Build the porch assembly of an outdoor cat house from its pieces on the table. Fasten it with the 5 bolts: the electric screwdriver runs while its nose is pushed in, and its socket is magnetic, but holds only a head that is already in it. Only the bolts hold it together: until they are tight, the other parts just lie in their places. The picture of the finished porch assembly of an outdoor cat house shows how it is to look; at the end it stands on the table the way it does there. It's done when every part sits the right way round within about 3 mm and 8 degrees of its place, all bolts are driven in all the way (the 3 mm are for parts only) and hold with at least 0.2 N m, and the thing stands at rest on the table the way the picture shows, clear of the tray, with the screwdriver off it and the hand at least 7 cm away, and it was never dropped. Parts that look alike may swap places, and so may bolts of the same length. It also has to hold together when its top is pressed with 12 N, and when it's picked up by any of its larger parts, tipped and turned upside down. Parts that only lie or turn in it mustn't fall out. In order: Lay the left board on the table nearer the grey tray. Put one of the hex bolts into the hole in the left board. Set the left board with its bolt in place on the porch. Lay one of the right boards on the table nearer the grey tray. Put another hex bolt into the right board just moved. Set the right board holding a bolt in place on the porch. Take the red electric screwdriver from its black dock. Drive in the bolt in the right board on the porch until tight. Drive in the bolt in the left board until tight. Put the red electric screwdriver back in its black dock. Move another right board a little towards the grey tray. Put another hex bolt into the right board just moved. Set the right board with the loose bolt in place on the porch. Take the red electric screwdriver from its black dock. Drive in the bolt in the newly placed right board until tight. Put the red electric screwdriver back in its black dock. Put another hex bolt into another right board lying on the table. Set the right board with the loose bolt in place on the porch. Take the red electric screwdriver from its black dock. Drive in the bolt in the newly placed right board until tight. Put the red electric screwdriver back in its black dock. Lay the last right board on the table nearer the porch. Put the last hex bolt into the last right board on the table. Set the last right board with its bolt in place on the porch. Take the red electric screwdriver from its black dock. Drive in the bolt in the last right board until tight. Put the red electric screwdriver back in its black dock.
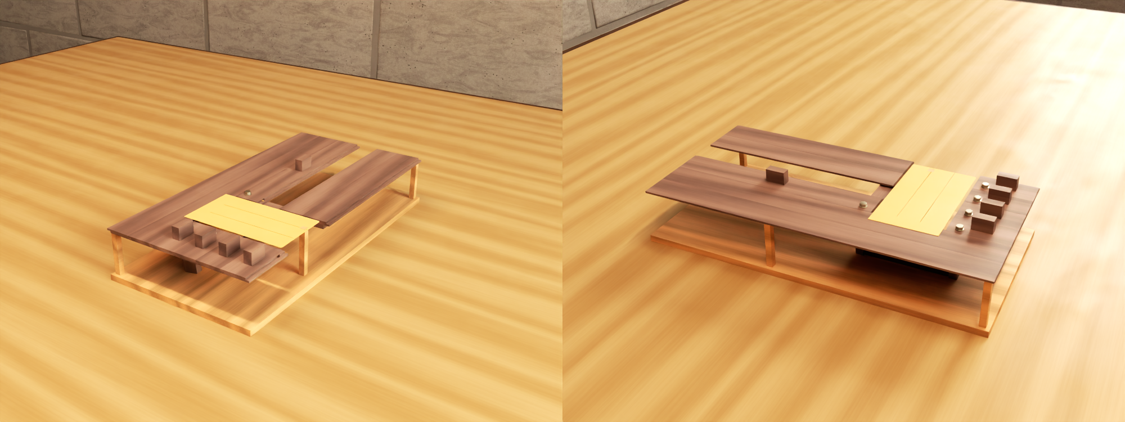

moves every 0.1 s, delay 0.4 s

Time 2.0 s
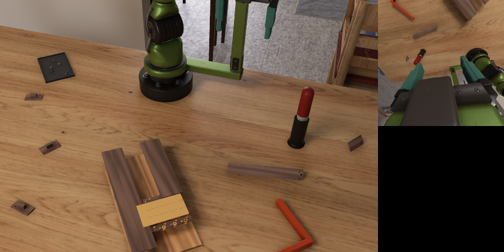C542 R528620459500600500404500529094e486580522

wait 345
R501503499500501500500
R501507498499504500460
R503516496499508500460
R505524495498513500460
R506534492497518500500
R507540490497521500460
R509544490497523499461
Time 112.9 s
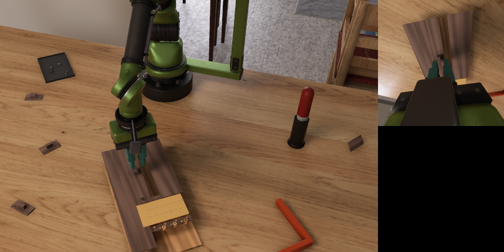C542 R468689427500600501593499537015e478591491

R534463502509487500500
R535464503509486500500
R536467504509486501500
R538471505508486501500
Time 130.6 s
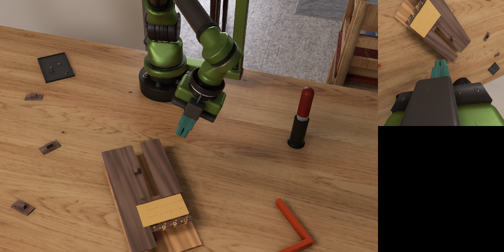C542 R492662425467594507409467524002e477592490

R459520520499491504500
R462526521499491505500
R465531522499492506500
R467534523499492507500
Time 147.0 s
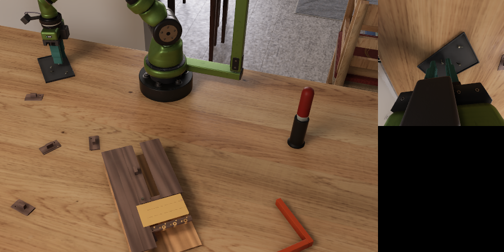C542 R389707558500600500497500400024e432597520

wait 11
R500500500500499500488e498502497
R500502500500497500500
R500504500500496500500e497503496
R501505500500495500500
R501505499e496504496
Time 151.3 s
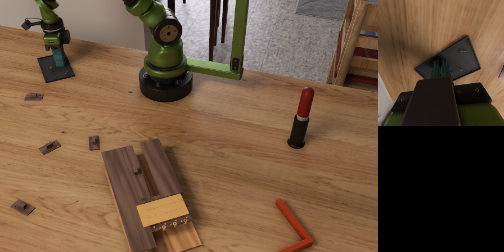C542 R390711558500600500504500400006e429600518

R498499505500505500500
R499505505500504500500
R499506503
R500504501
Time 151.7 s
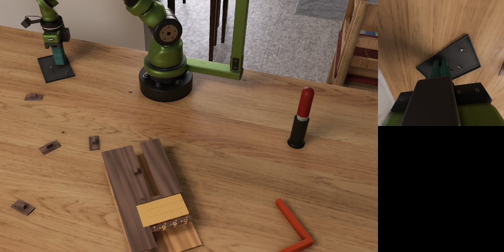C542 R389709559500600500502500400006e430599518

R500502500
hold
hold
hold
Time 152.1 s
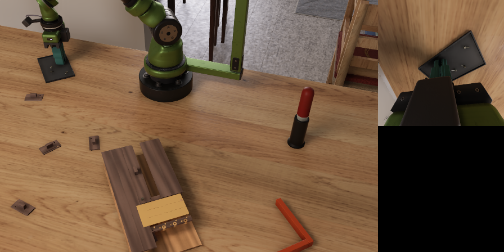C542 R389710561500600500497500400006e428600519

hold
R500500500500500500514
R500500500500500500506
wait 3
R500499500
R500498500
R499497500
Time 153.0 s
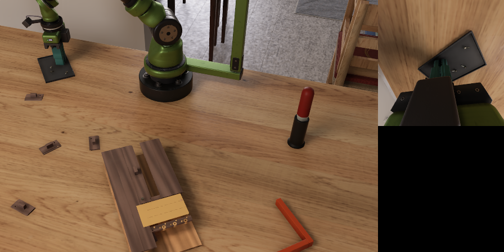C542 R389711561500600500497500400010e428601519

R499495500500500500512
R498494500
R496494500
R493495500
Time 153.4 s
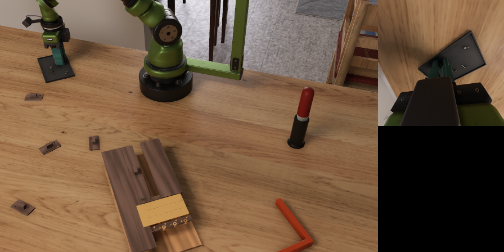C542 R389710561500600500497500400012e428600519

R492496500
R493498500
R495500500
R497501500
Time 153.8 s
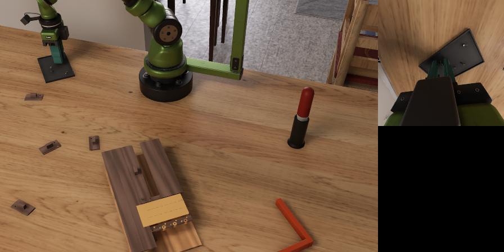C542 R387708561500600500497500400024e429600518

hold
hold
hold
hold
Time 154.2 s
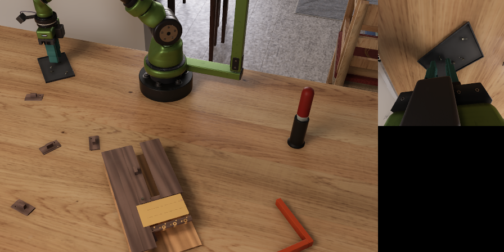C542 R385707561500600500497500400024e428601518

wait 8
R499500500500500500488
hold
R500502500500499500500
R500504500500498500500
R499505500e496504497
R499505500
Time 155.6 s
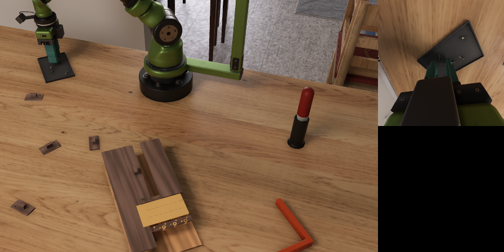C542 R384707561500600500497500400021e428601518

R500506500e495506495
R501506500
R500505500
R500504501
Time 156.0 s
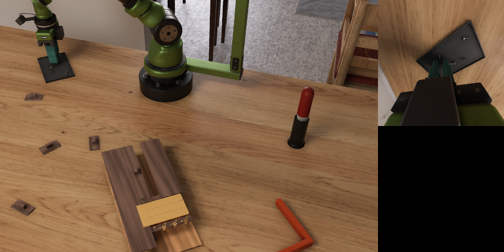C542 R384709561500600500499500400012e427602518

R500500500
R500500500
hold
hold
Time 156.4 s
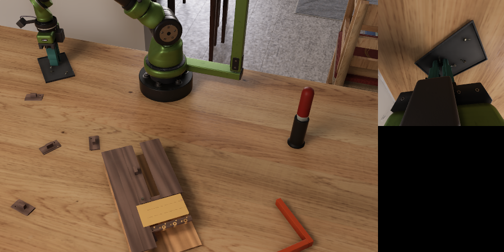C542 R384711561500600500499500400012e425604517

hold
hold
R500500500500500500488
hold
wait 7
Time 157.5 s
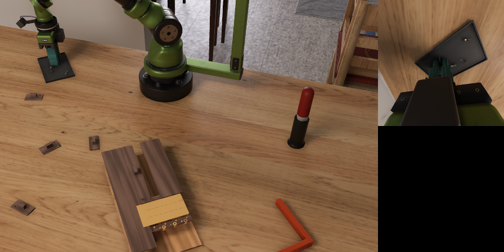C542 R384711561500600500499500400006e425604517

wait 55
R500499501
R500496501
R500493500
R500491499500499500500
R502490495498495500500
R504491489496491501500
R507493481494486502500
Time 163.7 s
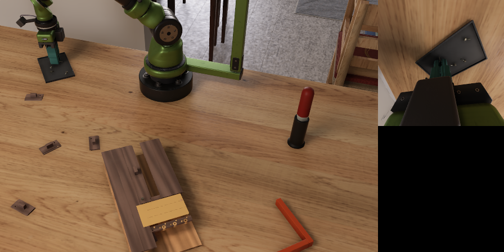C542 R384709561500600500499500400006e426603517

R510495474492481503500
R512497469490477503500e514487506
R513498466488475503500
R514498464488474503500e509493502
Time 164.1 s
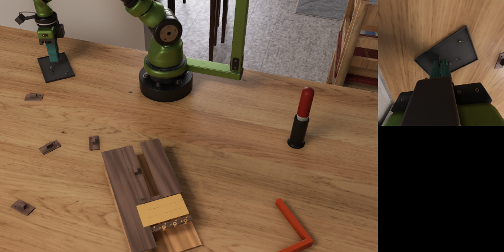C542 R386706557499600496508496400006e429600517

R514498464488474504500e507495499
R515498464487473504500e505497498
R515497464487473504500
R515497463487473504500
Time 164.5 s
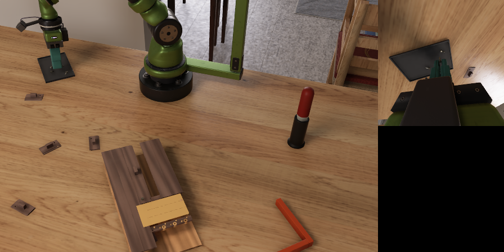C542 R392704542499598478546481413006e436594520

R516497463486473504500e501500498
R516497463486474505500
R516498463485474505500
R517497464485474505500e495504495
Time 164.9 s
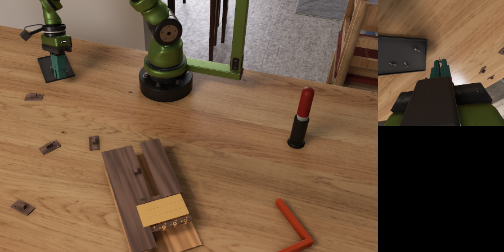C542 R397703528504593463574472439006e438593520

R518497465485475504500
R519496465485475504500
R518496465484476504500
R517496465483476504500
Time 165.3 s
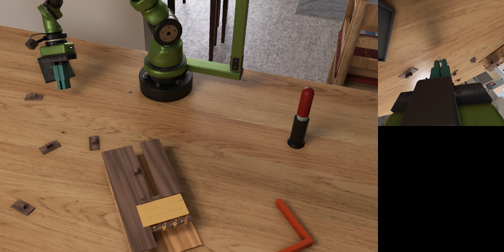C542 R404702512516584447593469479006e438593520

R517496465483477504500e490508493
R518496465483477504500e491510486
R519497465482478503500
R517499468483480503500
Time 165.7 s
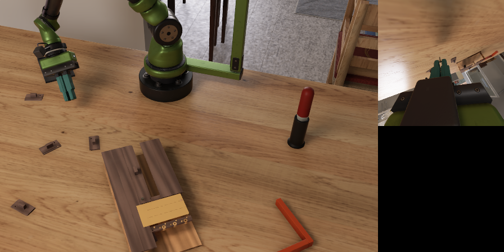C542 R413701497532572438595475520006e436594518

R515503473486484502500
R512508480490489501500
R509511486494493501500
R504509492497497501500
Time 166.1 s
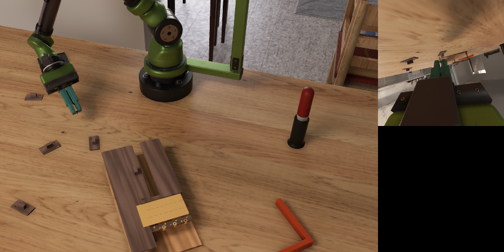C542 R421699480552556435581492559006e430600514

R502507496
hold
hold
hold
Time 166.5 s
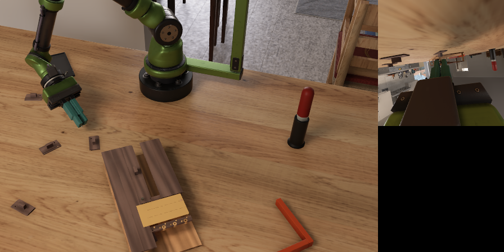C542 R425703474559550437573500568006e426605511

hold
hold
hold
hold
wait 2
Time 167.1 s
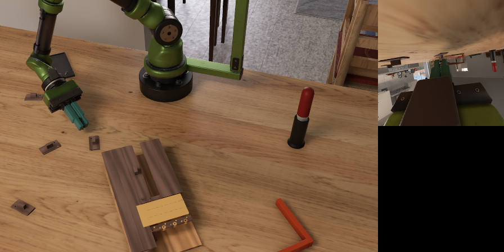C542 R425704473559550437573500568006e426605511

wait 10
R501501499
R502501498
R503501497
R504500496
R504500496
R504501496
R504502496
R504502496
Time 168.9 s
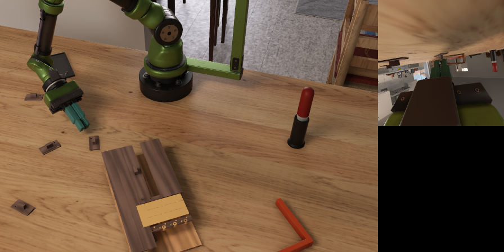C542 R426704472559550437573500568006e426605510

R503501496
R504500497
R504501497
R504501496
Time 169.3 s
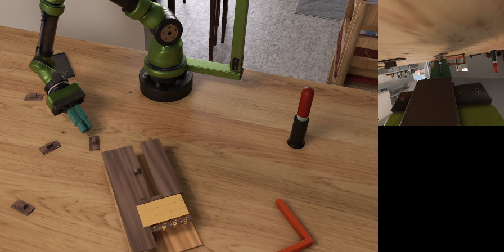C542 R428705470559550437573500568006e426605509

R504501496
R503501496
R503501496
R503501496
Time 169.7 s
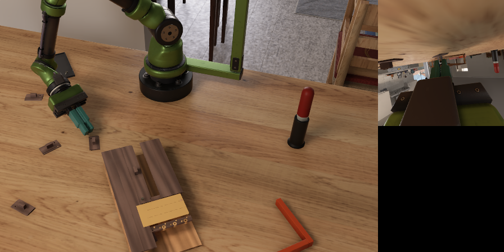C542 R430705469559550437573500568006e427605509

R503501497
R502502499
R501502500
R500502500
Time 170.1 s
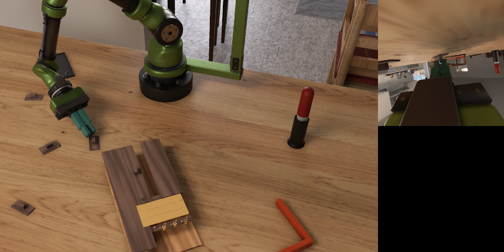C542 R431706467559550437573500568006e427605507

R500502500
R500500500
hold
hold
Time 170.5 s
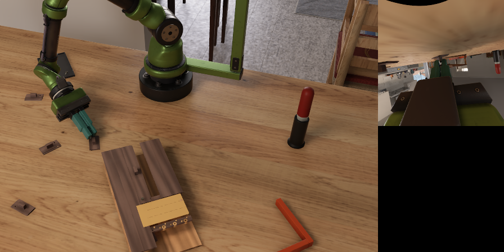C542 R432706467559550436573500568006e427605507

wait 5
R500500499
R501500499
R502500498
hold
hold
R500501500
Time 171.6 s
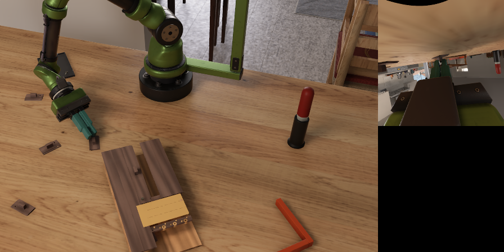C542 R432706467559550437573500568006e427605507

R499501500
R500501500
R501501499
R501500499499500499500
R500500500497500497500
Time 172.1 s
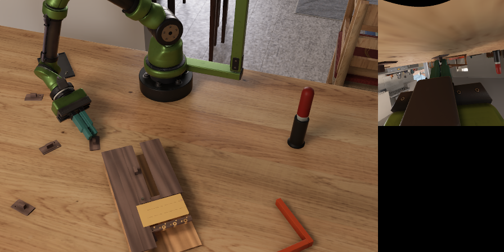C542 R432706466559550437573500568006e427605506

R499500501496500497500
R499500501496500497500
R500500501497500497500
R500500501497500496500
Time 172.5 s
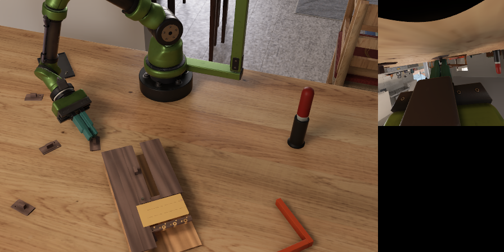C542 R433707466560547436573500568006e426607507

R499500501496500496500
R499499501496500497500
R499500501497500497500
R500500500497500497500
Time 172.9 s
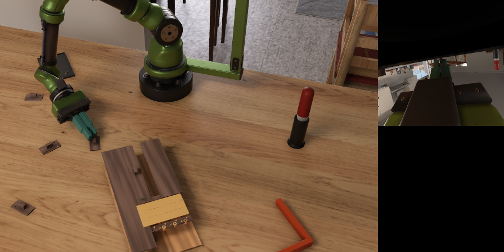C542 R432707466562541433573500568006e423610508

R500500500
hold
hold
hold
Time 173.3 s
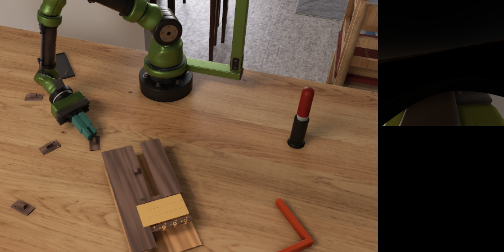C542 R432706467564535432573500568006e420612510

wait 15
R500500500500500500514
R500500500500500500506
hold
hold
hold
R500498500
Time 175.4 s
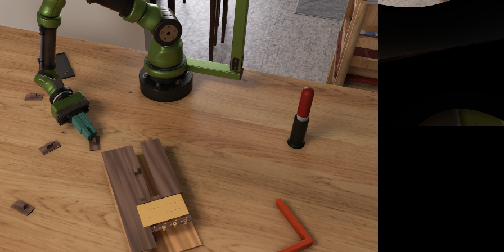C542 R432706467564534431573500568006e419613510

R499496501
R499494501
R499492502500499501500e506494496
R499490502500497502500
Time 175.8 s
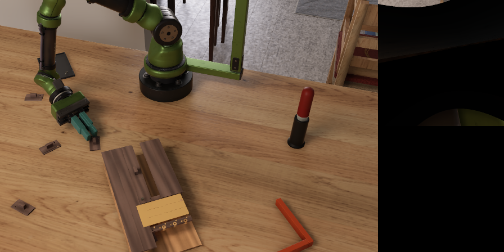C542 R432706467564534431573500568012e419613510

R499489501500494504516e511490493
R501489501501489508500
R503489500500484512500
R503490500499479514500
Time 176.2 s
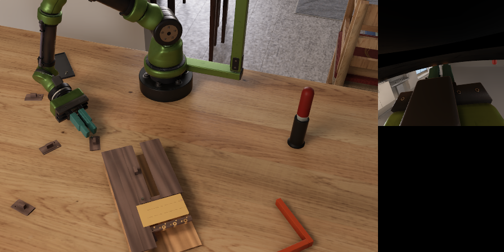C542 R432703467565535432572501569012e421611510

R504491501499475515500
R504492501498474515500
R504493500497474514500
R503495500495473513500
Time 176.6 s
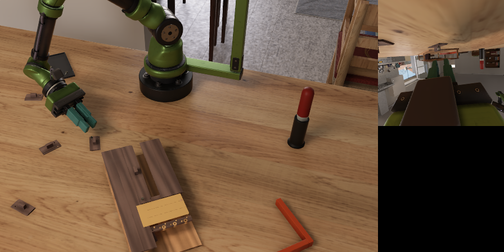C542 R432699468571544445557509581023e427606507

R503498500494473512500
R502499500493473512500
R502499499491473512500
R502499499490473512500
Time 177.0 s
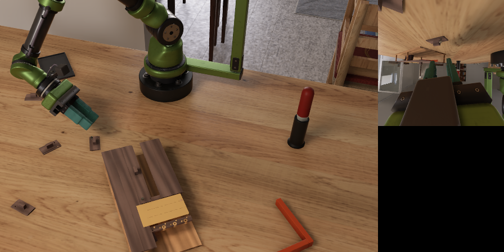C542 R434695468576559472519521596028e434601505

R502500499490474512500
R501500498489474512500
R500500498488474512500
R500501498488475513500
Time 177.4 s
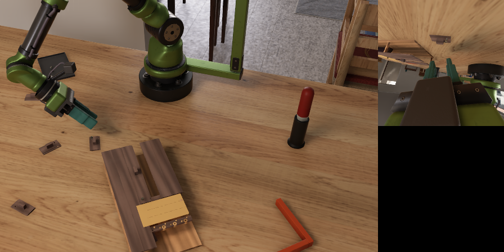C542 R435695468571570494475533591028e438599502

R500501498489475513500
R499502497489475514500
R499504496489475514500
R499505496489476514500
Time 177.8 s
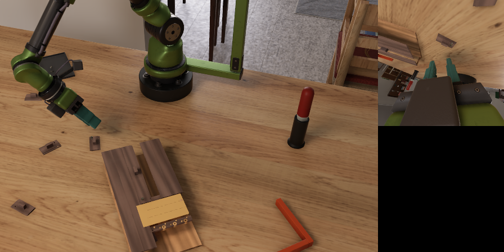C542 R435695467556582506437538567028e443595503

R498506496490476515500
R498507496491475516500
R498508496492477515500
R498509497493479514500
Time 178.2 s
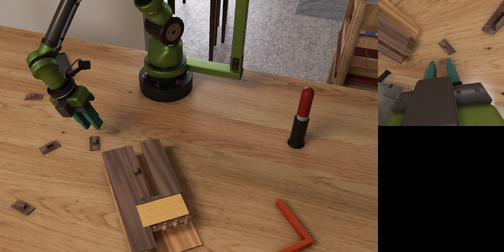C542 R435696466535593509410531532028e450590505

R499510497495483511500
R499510498497489508500
R499510499498494505500
R500508500
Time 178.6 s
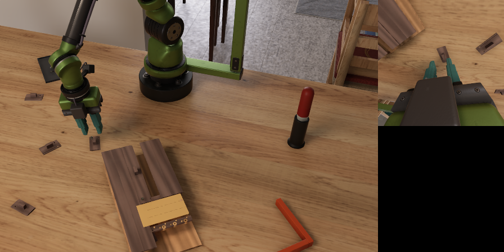C542 R434699464511599504401511495028e457587507

R500505500
hold
R500501500
hold
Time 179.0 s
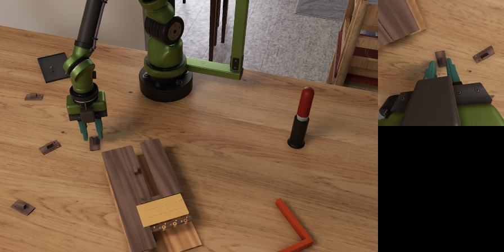C542 R434704463500600500402500480028e458587506

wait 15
R500500500500500500490
R500502500
R500504500
R500508500
R500511500
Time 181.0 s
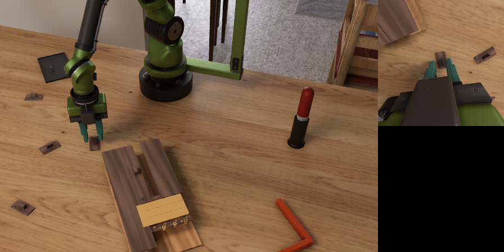C542 R434705463500600500402500480028e458587506

R500510500
R500508500
R500505500
hold
